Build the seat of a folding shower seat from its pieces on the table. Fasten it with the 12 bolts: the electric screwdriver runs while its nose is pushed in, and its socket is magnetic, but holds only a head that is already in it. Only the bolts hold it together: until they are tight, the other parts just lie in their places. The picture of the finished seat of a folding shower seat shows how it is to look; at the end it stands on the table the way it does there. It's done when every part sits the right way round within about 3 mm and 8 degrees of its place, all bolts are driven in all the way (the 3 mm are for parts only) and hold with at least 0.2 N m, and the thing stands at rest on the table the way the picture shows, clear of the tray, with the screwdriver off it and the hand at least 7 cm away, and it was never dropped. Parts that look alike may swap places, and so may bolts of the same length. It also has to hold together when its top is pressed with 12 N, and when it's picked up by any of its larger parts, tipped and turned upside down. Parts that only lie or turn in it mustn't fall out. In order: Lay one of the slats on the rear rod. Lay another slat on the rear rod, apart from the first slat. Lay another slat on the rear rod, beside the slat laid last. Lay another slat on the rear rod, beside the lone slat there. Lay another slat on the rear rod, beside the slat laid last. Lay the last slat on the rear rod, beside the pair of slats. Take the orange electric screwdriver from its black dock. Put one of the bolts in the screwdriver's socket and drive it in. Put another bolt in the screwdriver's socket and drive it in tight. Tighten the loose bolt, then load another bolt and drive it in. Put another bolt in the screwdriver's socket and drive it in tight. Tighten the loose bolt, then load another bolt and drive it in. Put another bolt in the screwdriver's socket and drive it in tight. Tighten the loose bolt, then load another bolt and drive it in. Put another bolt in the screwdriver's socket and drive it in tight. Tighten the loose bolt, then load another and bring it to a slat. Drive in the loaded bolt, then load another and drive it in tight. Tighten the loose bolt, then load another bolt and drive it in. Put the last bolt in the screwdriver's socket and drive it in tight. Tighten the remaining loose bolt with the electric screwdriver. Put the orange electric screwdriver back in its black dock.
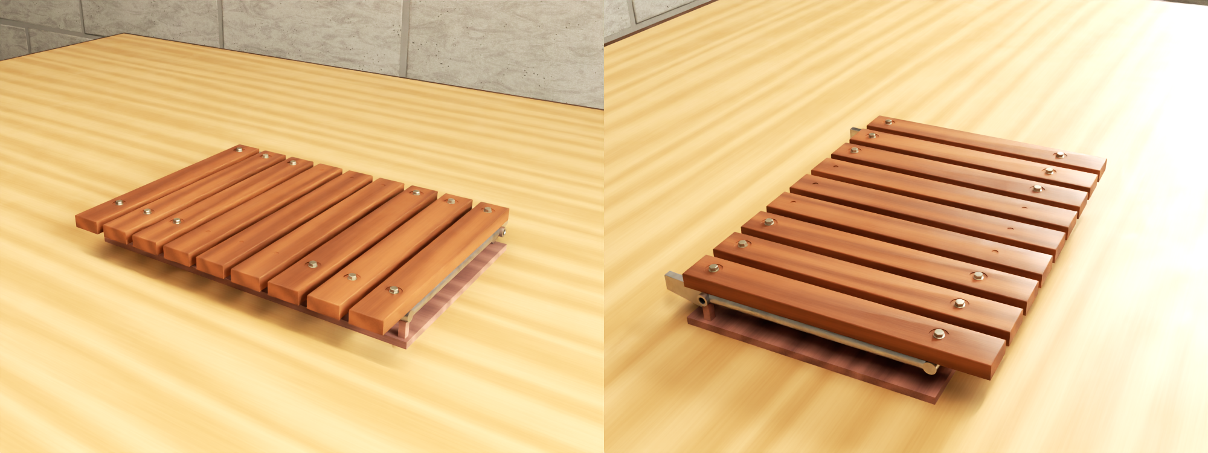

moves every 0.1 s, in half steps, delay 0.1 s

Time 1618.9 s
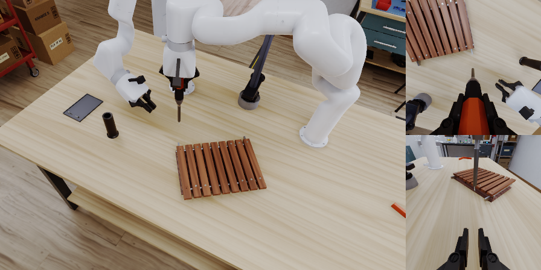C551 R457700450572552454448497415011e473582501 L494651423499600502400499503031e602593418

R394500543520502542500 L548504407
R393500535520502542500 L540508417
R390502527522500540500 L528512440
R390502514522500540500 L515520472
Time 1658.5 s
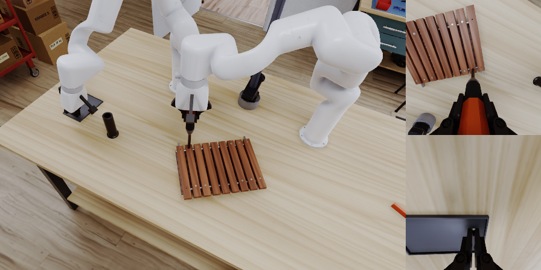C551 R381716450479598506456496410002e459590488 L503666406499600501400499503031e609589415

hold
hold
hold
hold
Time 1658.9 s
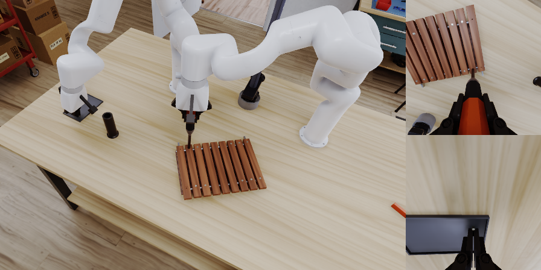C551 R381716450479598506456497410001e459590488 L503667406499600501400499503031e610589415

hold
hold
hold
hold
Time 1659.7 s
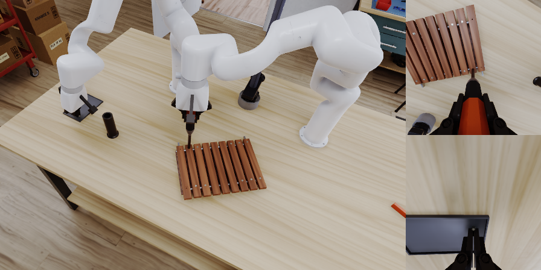C551 R381716450479598506456497410001e459590488 L503667406499600501400499503031e609589415

hold
L502500500
L504484501
L503476496
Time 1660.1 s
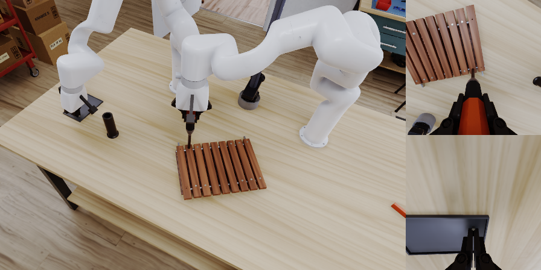C551 R381716450479598506456497410001e459590488 L503666406499600502400499503031e610589416

L502468486
L505466460500496498500
L509478433500494500500
L514482405500494500500
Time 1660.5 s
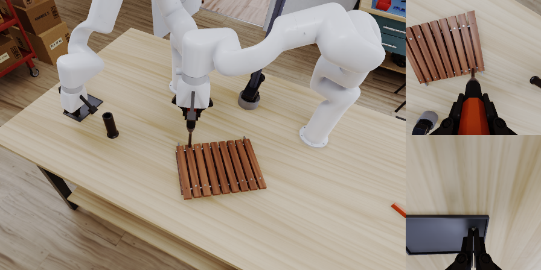C551 R381716450479598506456497410001e459590488 L505661401499600502400499502031e611589414

L516478393500494500500
L516480391500492500500
L515482395500492500500
L514480405500494500500
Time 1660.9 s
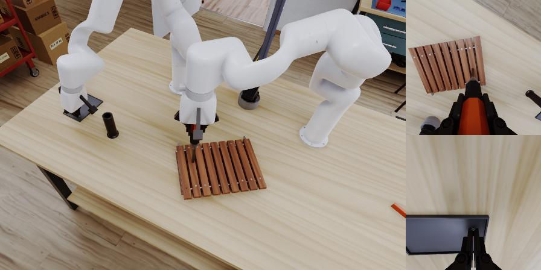C551 R381716450479598506456496410001e459590488 L508657379499600502400499497031e610591409

L513484421500496500500
L508498451500498500500
L505510472
L502512490
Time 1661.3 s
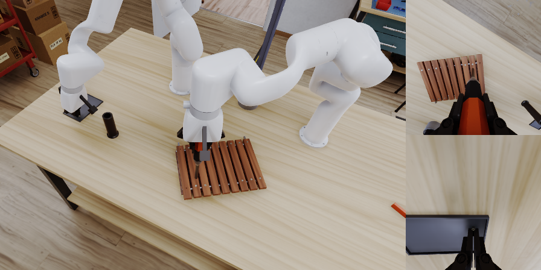C551 R381716450479598506456496410001e459590488 L510655365499600502400499494031e610593405

hold
hold
hold
hold
hold
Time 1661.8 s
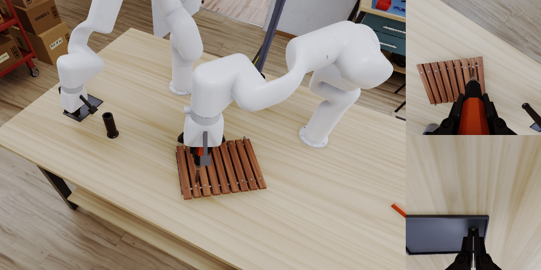C551 R381716450479598506456497410001e459590488 L511657364499600502400499494031e610593405

hold
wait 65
L500502500
L500506500
L500510500
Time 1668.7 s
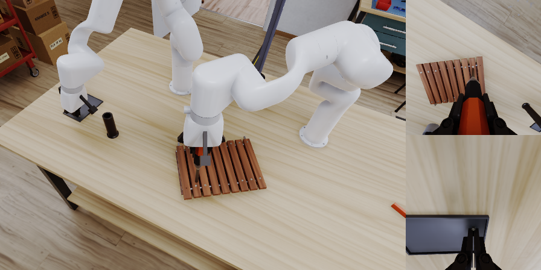C551 R381716450479598506456496410001e459590488 L511657364499600502400499494031e610593405

L500508500
L500508500
L500508500
L500508500
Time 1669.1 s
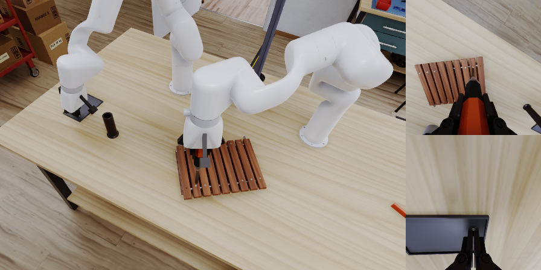C551 R381716450479598506456496410001e459590488 L511660364499600502400499494031e610593404

L500508498
L500508498
L500508500
L500508500
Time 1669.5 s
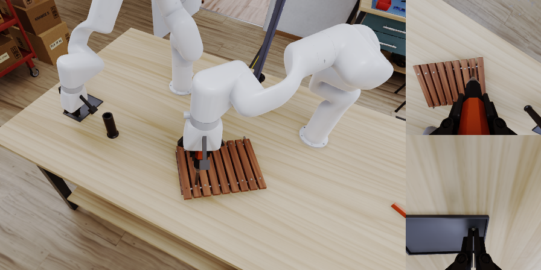C551 R381716450479598506456496410001e459590488 L511662364499600502400499494031e610594404

L498506500
L500508500
L500508500
hold
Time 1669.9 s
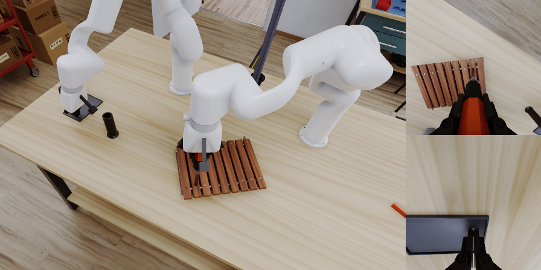C551 R381716450479598506456496410001e459590488 L511664364499600502400499494031e610594404

hold
hold
hold
hold
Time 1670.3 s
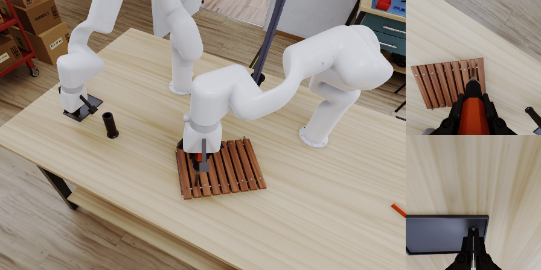C551 R381716450479598506456496410001e459590488 L511664364499600502400499494031e610594404

hold
hold
L500500500
L500504500
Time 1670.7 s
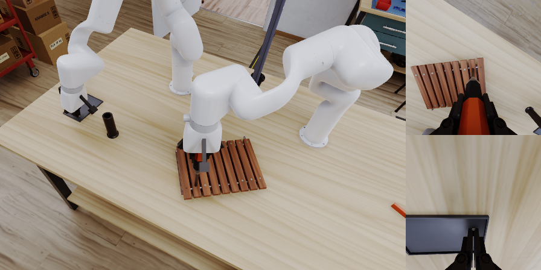C551 R381716450479598506456496410001e459590488 L511664364499600502400499494031e610594404

L500508500
L500512500
L500512500
L502512500
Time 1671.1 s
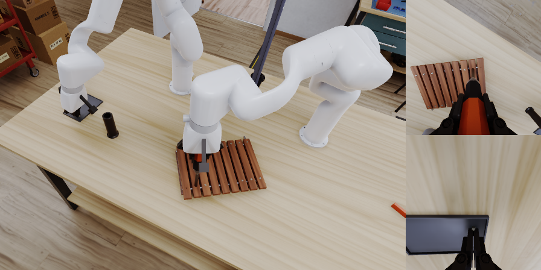C551 R381716450479598506456496410001e459590488 L510665364499600502400499494031e609594404

L502512500
L502514500
L500514498
hold
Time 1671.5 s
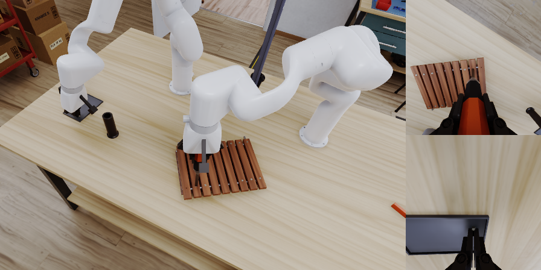C551 R381716450479598506456496410001e459590488 L510665364499600502400499494031e609594404

hold
L503514496498498500500
hold
L500514498
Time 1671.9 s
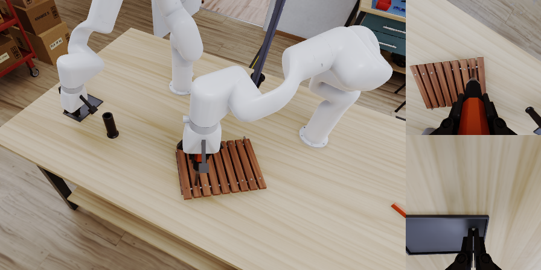C551 R381716450479598506456496410001e459590488 L510665364499600503400499494031e609594404

hold
L503516496
hold
hold
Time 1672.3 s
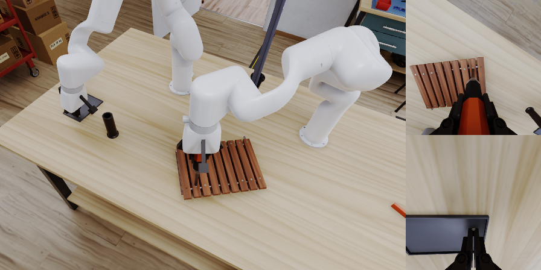C551 R381716450479598506456496410001e459590488 L510665364499600503400499494031e609594404

hold
L500514498
L500514500
hold
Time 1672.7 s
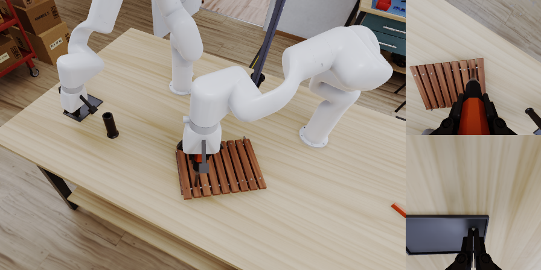C551 R381716450479598506456496410001e459590488 L510665363499600502400500494031e609594404

R500500500 L500500500
hold
hold
hold
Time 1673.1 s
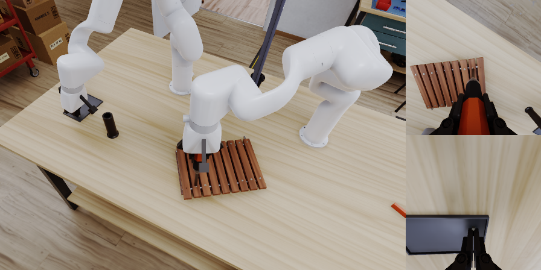C551 R381716450479598506456496410001e459590488 L510664363499600502400499494031e609594404

hold
hold
hold
hold
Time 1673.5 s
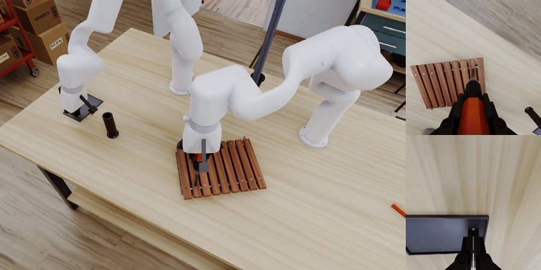C551 R381716450479598506456496410001e459590488 L510664364499600502400499494031e609594404

hold
L500508498
hold
hold
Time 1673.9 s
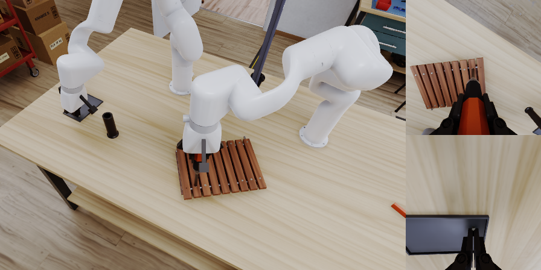C551 R381716450479598506456496410001e459590488 L510665363499600502400499494031e609594404

hold
hold
hold
hold
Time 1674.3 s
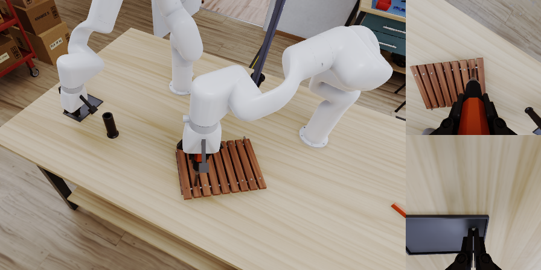C551 R381716450479598506456496410001e459590488 L510664363499600502400499494031e609594404

hold
hold
hold
L502508500
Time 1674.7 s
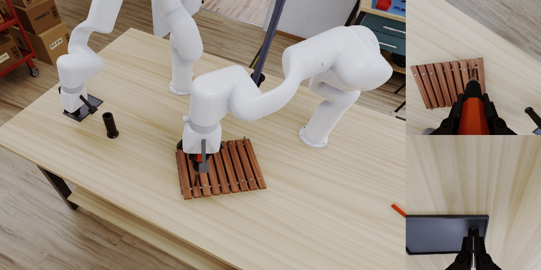C551 R381716450479598506456496410001e459590488 L510664363499600502400499494031e609594404

hold
L502510500
hold
hold
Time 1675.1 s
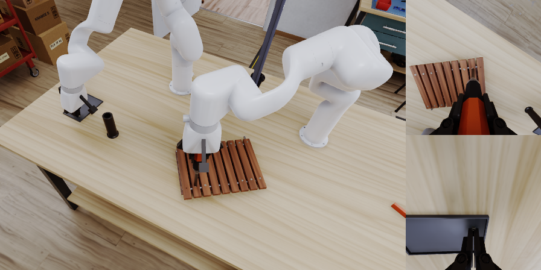C551 R381716450479598506456496410001e459590488 L510665364499600503400499494031e609594404

hold
hold
hold
hold
